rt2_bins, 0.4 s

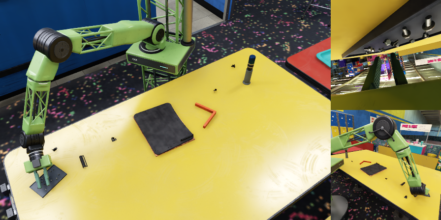R 1097 -50 786, 61 64 -46, -72 69 0, 25. Base. Camera 1423 744 1971, -61 -30 -73, -41 91 -3

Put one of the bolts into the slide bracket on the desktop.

0 129 128 126 128 128 128 225 128 128 128
